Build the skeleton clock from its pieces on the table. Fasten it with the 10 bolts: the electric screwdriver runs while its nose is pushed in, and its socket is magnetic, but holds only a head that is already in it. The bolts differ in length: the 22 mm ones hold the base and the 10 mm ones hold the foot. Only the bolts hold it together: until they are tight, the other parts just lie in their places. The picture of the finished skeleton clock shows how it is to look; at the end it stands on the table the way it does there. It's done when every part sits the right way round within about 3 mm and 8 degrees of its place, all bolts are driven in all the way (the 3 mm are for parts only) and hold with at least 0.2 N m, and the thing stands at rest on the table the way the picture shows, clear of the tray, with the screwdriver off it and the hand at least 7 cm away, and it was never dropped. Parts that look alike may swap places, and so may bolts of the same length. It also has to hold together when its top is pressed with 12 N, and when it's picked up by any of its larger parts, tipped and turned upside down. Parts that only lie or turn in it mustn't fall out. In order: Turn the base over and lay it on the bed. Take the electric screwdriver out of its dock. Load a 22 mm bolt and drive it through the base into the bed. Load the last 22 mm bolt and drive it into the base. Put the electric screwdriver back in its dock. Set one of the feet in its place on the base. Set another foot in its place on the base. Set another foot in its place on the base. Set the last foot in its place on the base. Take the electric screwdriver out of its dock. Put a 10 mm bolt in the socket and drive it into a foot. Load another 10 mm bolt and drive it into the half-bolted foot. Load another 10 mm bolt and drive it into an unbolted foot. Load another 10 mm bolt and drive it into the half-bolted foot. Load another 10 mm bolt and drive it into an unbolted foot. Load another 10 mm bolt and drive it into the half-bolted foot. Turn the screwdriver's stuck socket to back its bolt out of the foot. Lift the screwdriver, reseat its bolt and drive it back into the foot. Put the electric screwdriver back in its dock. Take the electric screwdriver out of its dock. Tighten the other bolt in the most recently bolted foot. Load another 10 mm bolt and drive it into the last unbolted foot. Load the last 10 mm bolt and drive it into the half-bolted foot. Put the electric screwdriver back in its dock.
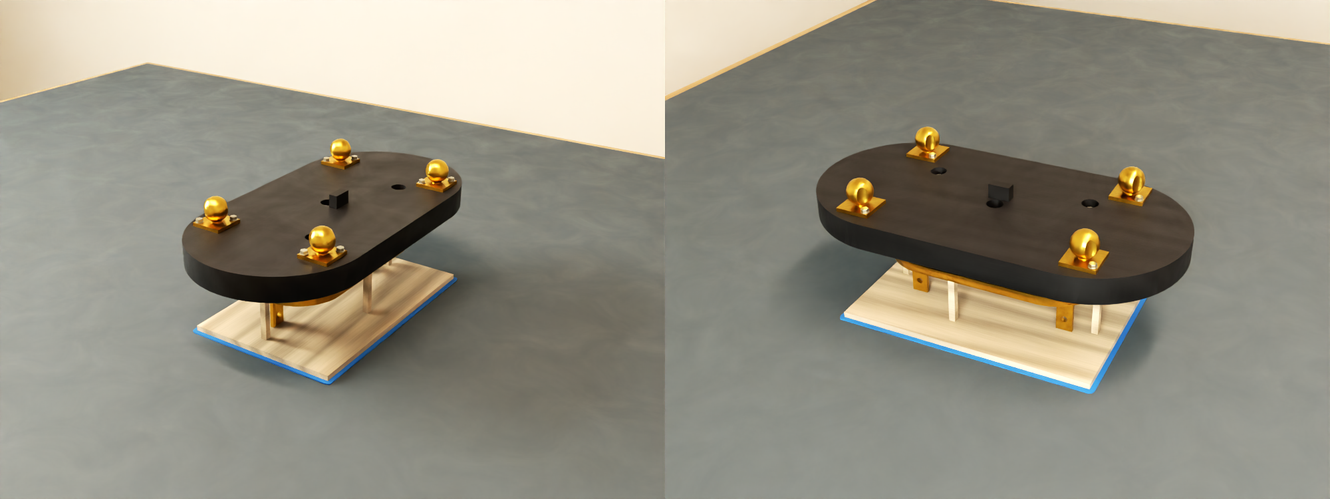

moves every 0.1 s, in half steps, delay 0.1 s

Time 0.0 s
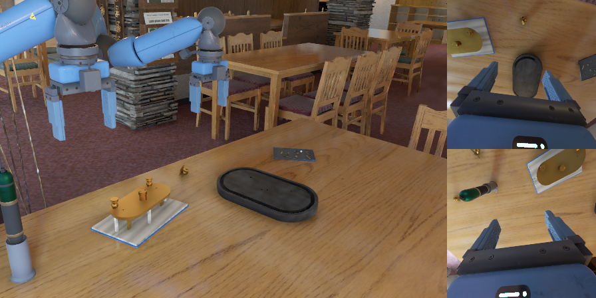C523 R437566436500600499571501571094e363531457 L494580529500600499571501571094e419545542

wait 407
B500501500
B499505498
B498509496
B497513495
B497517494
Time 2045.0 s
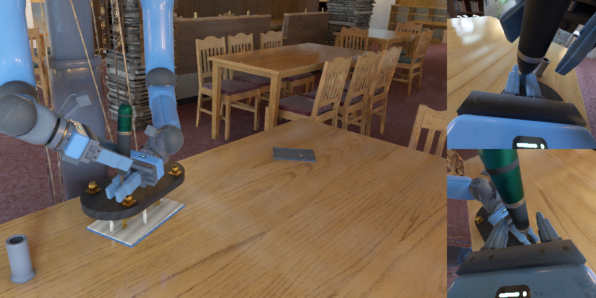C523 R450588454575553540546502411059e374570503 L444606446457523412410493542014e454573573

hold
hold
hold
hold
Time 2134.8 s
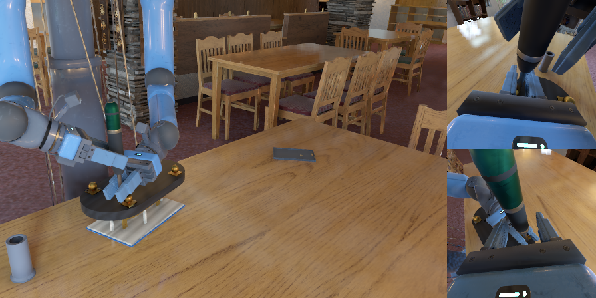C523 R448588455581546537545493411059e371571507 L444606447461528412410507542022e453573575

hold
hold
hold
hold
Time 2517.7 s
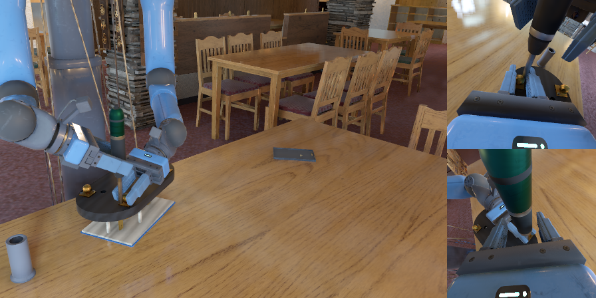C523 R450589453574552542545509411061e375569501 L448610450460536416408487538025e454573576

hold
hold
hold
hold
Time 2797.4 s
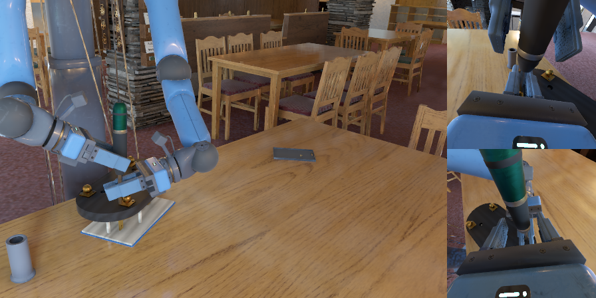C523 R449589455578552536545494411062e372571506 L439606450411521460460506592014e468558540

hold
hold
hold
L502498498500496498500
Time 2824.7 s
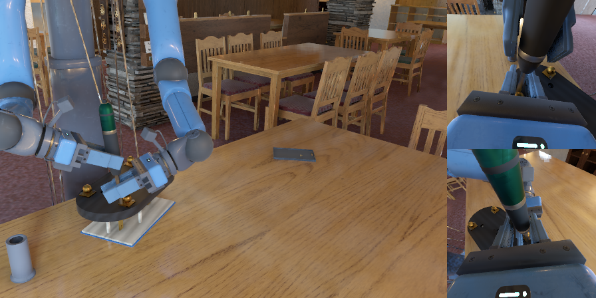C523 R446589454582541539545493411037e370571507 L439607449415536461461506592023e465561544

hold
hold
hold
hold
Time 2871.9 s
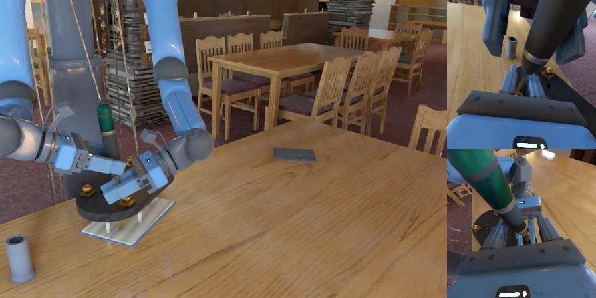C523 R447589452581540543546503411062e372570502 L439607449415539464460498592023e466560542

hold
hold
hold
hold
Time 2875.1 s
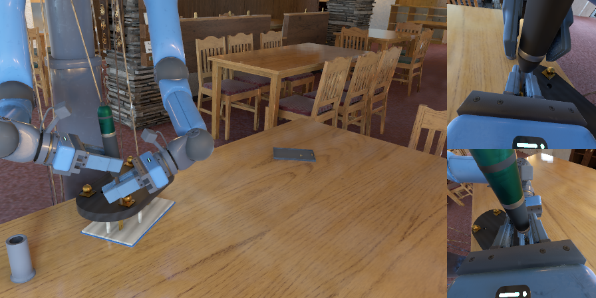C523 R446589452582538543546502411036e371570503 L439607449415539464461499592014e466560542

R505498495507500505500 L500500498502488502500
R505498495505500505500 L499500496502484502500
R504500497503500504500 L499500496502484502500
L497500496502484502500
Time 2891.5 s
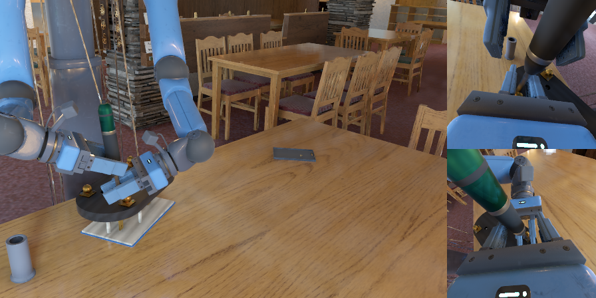C523 R448589452579542544546506411062e373569501 L439607449414537466461493592023e466558541

hold
hold
hold
hold
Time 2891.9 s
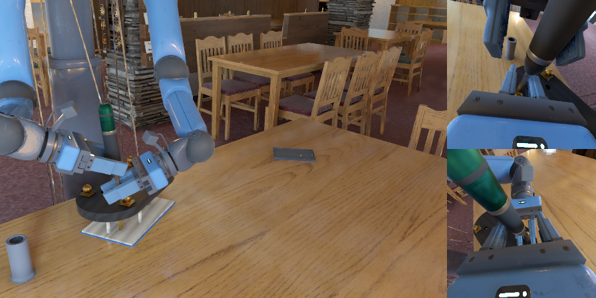C523 R448589452579542544546506411062e373569501 L439607449414537466461493592023e466558541

hold
hold
hold
hold
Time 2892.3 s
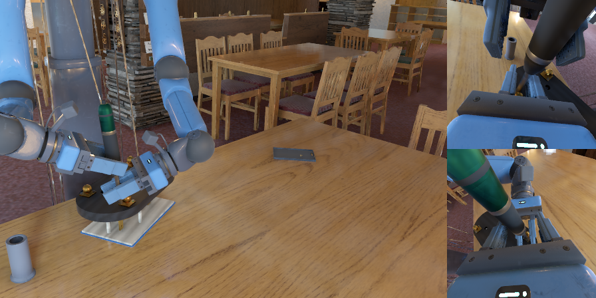C523 R448589452579542544546506411062e373569501 L439607449414537466460493592023e466558541

hold
hold
hold
hold
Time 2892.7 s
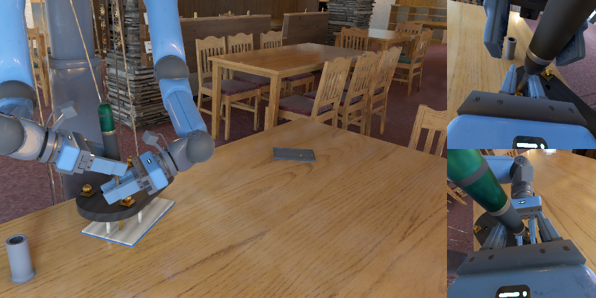C523 R448589452579542544546506411062e373569501 L439607449414537466460493592023e466558541

hold
hold
hold
hold
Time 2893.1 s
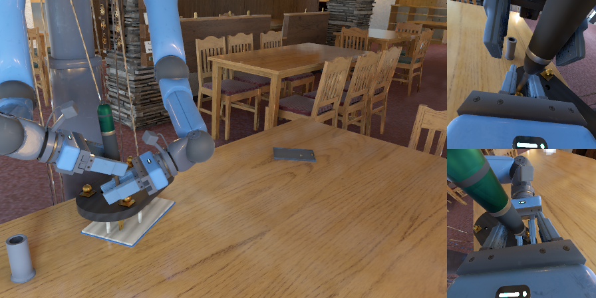C523 R448589452579542544546506411062e373569501 L439607449414537466460493592023e466558541

hold
hold
hold
hold
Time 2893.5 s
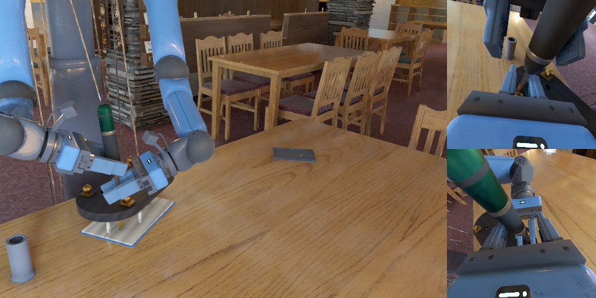C523 R448589452579542544546506411062e373569501 L439607449414537466460493592023e466558541

hold
hold
hold
hold
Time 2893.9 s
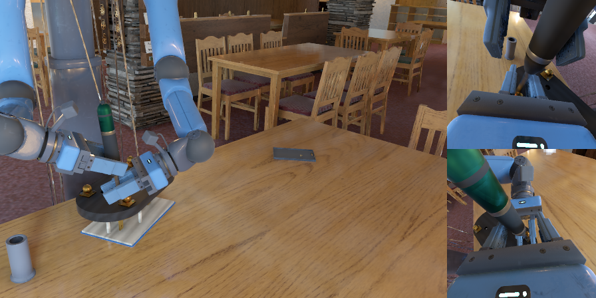C523 R448589452579542544546506411062e373569501 L439607449414537466460493592023e466558541

hold
hold
hold
hold
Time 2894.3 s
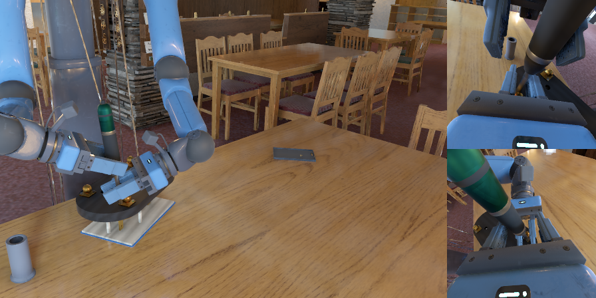C523 R448589452579542544546506411062e373569501 L439607449414537466460493592023e466558541

hold
hold
hold
hold
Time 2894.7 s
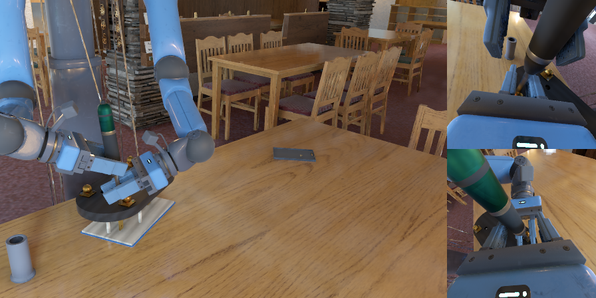C523 R448589452579542544546506411062e373569501 L439607449414537466460493592023e466558541

hold
hold
hold
hold
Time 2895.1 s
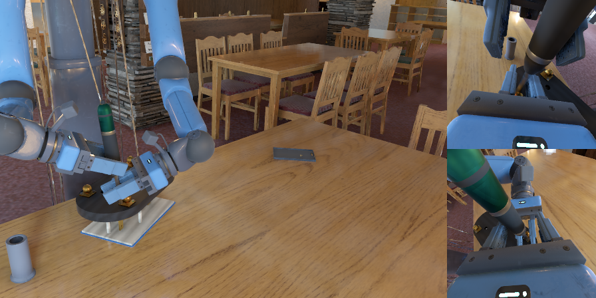C523 R448589452579542544546506411062e373569501 L439607449414537466460493592023e466558541

hold
hold
hold
hold
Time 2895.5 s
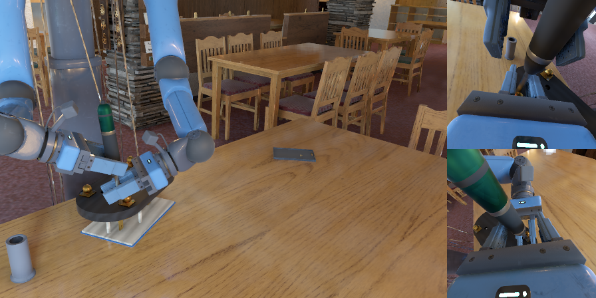C523 R448589452579542544546506411062e373569501 L439607449414537466460493592023e466558541

hold
hold
hold
hold
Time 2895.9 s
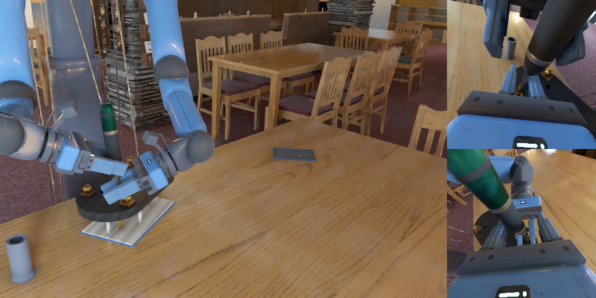C523 R448589452579542544546506411062e373569501 L439607449414537466460493592023e466558541

hold
hold
hold
hold
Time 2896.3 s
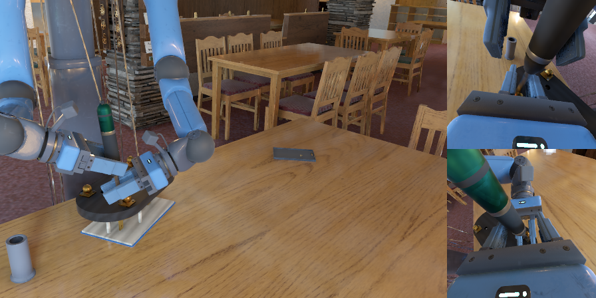C523 R448589452579542544546506411062e373569501 L439607449414537466460493592023e466558541

hold
hold
hold
hold
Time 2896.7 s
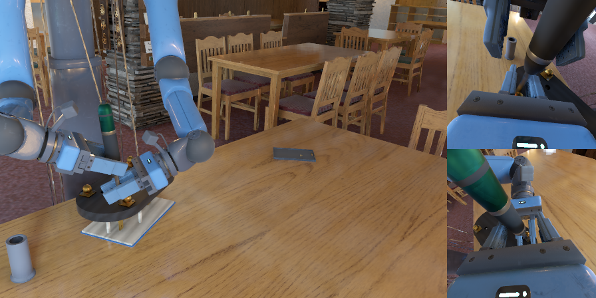C523 R448589452579542544546506411062e373569501 L439607449414537466460493592023e466558541

hold
hold
hold
hold
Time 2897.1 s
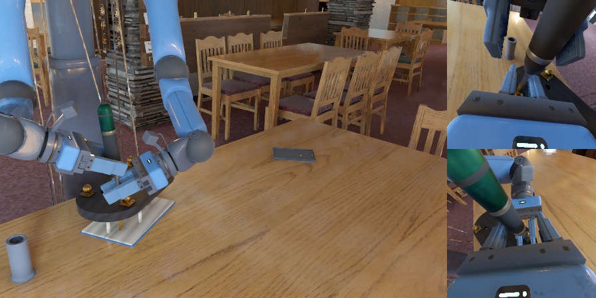C523 R448589452579542544546506411062e373569501 L439607449414537466460493592023e466558541

hold
hold
hold
hold
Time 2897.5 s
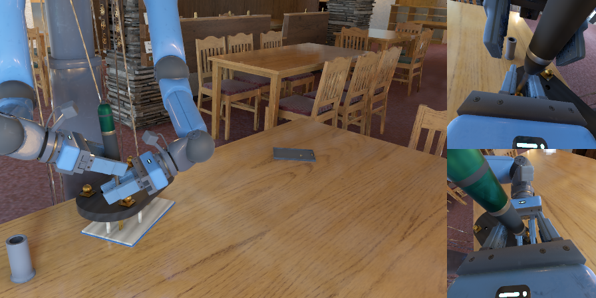C523 R448589452579542544546506411062e373569501 L439607449414537466460493592023e466558541

hold
hold
hold
hold
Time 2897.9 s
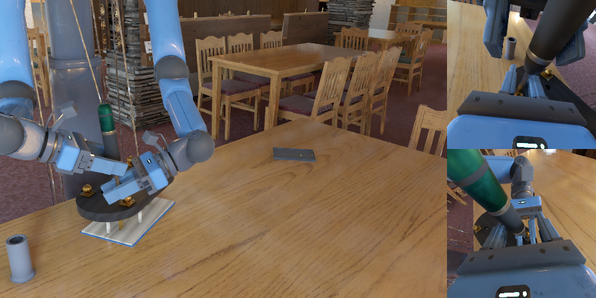C523 R448589452579542544546506411062e373569501 L439607449414537466460493592023e466558541

hold
hold
hold
hold
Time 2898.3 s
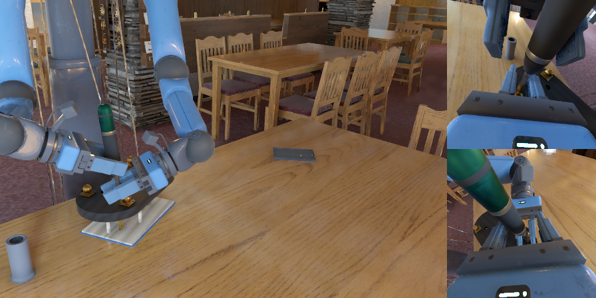C523 R448589452579542544546506411062e373569501 L439607449414537466460493592023e466558541

hold
hold
hold
hold
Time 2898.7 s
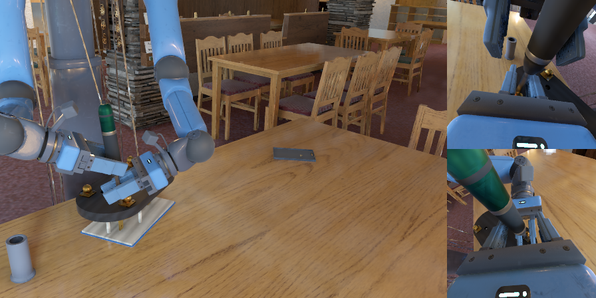C523 R448589452579542544546506411062e373569501 L439607449414537466460493592023e466558541

hold
hold
hold
hold
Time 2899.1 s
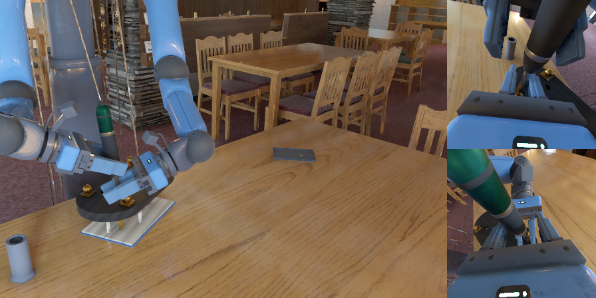C523 R448589452579542544546506411062e373569501 L439607449414537466460493592023e466558541

hold
hold
hold
hold
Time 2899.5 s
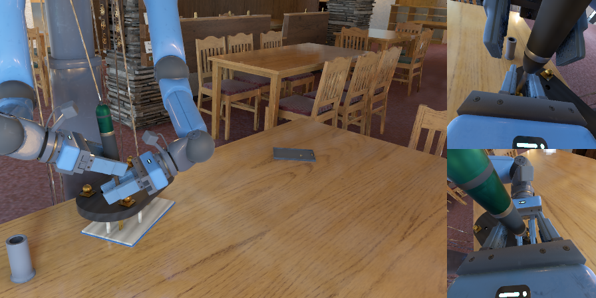C523 R448589452579542544546506411062e373569501 L439607449414537466460493592023e466558541

hold
hold
hold
hold
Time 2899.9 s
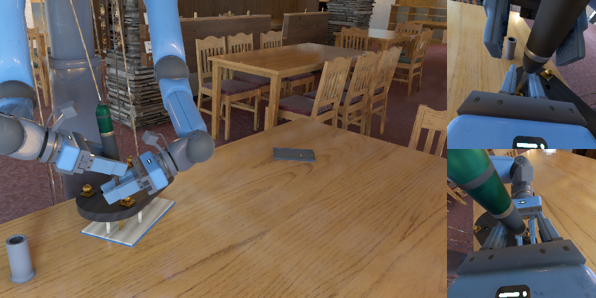C523 R448589452579542544546506411062e373569501 L439607449414537466460493592023e466558541

hold
hold
hold
hold
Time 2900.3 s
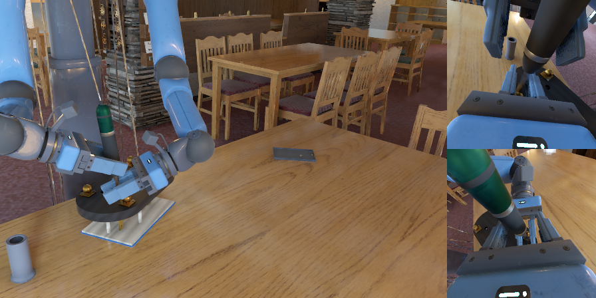C523 R448589452579542544546506411062e373569501 L439607449414537466460493592023e466558541

hold
hold
hold
hold
